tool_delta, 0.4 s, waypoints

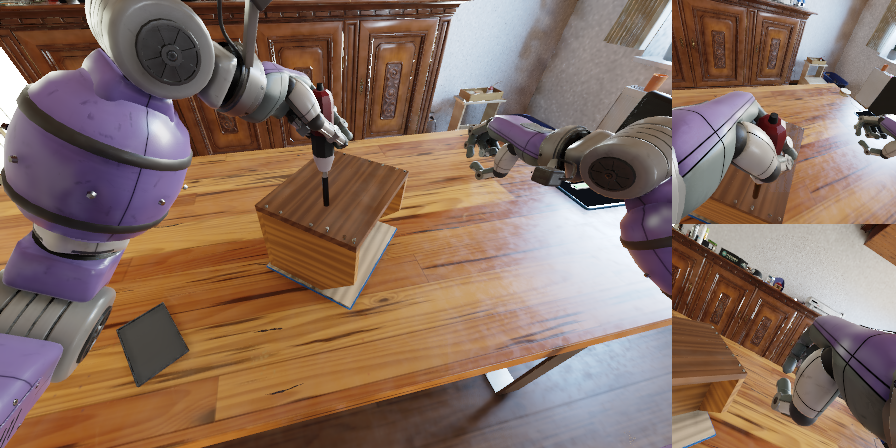R 247 257 434, -23 85 48, -18 -52 84, 1, tips 18 35 107, 18 59 108, 6 43 74, -10 40 66. L 7 167 348, 72 70 0, 4 -4 -100, 0, tips 14 -42 122, 22 -47 123, 6 -49 123, -10 -44 55. Base. Head -12 44. Camera 559, 0 69 72, 100 0 0

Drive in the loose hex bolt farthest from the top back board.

R500500500500500500501t500500500i501500500m500500500r500500500 L500500499500500500500t506474488i496517490m499515491r500501501 B500500500
